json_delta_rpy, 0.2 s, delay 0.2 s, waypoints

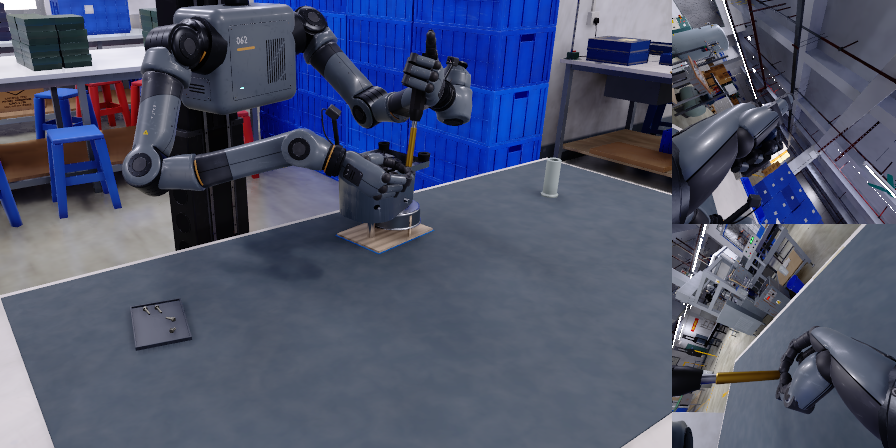R 632 -114 229, 41 90 -12, 81 -43 -40, 0, tips 18 39 107, 24 51 108, 6 44 68, -13 42 60. L 579 -100 445, -64 -65 40, -76 59 -27, 0, tips 70 -94 79, 24 -33 68, 6 -31 61, -12 -30 56. Base. Camera 1235 -1138 613, -56 73 -39, 79 61 0

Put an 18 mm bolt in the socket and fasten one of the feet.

{"right": {"position": {"x": 0.1, "y": -0.2, "z": -1.6}, "rotation": {"roll": 0.4, "pitch": 0.6, "yaw": -0.2}, "thumb": {"thumb_x": 0.5, "thumb_y": 2.8, "thumb_z": -1.2}, "index": {"index_x": 0.1, "index_y": -3.2, "index_z": -1.9}, "middle": {"middle_x": 0.0, "middle_y": 0.0, "middle_z": -0.1}, "ring": {"ring_x": 0.2, "ring_y": -0.2, "ring_z": 0.3}}, "left": {"position": {"x": -0.9, "y": 0.2, "z": 1.7}, "rotation": {"roll": 0.1, "pitch": 0.3, "yaw": 0.1}, "thumb": {"thumb_x": -3.0, "thumb_y": -1.1, "thumb_z": 0.0}, "index": {"index_x": 0.1, "index_y": -2.0, "index_z": -4.6}, "middle": {"middle_x": 0.0, "middle_y": -2.9, "middle_z": -2.5}, "ring": {"ring_x": 0.0, "ring_y": -1.2, "ring_z": -3.7}}}
